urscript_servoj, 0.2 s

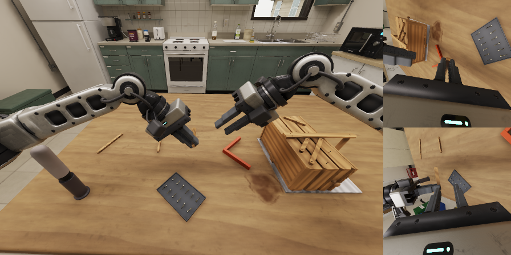R joints 74 50 -60 111 -78 72 53, 430 -82 245, 9 65 -75, 12 -76 -64, 31. L joints 75 38 -70 110 -84 67 -110, 410 6 204, 1 -63 -78, -3 77 -63, 9. Torso joints 359. Base. Camera 126 2 484, 78 2 -62, 2 -100 0
servoj([1.2870, 0.8674, -1.0463, 1.9409, -1.3537, 1.2562, 0.9304]) # right
rq_move(183) # right
servoj([1.3150, 0.6666, -1.2156, 1.9235, -1.4608, 1.1766, -1.9273]) # left
rq_move(235) # left
set_torso([0.359])
set_base([0.000, 0.000, 0.0000])

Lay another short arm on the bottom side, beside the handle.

servoj([1.2755, 0.7705, -1.0696, 1.8870, -1.3449, 1.2304, 1.0161]) # right
servoj([1.2634, 0.7210, -1.1777, 1.9969, -1.4336, 1.1120, -1.9530]) # left
rq_move(255) # left
set_base([0.000, 0.000, -0.0002])
